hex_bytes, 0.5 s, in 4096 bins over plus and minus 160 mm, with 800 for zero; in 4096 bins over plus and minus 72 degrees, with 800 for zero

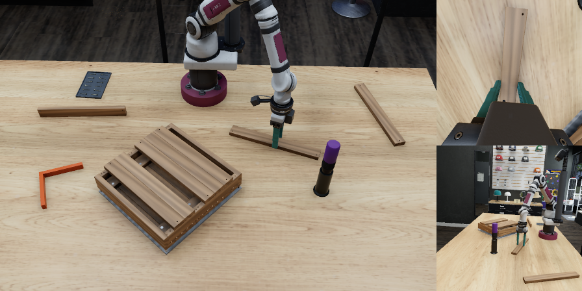R 181 1057 979, 1 100 0, -38 0 -93, 37. Camera 1080, -1 74 67, 100 1 0

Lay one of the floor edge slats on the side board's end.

7A885D66B80A7FA81CA8D
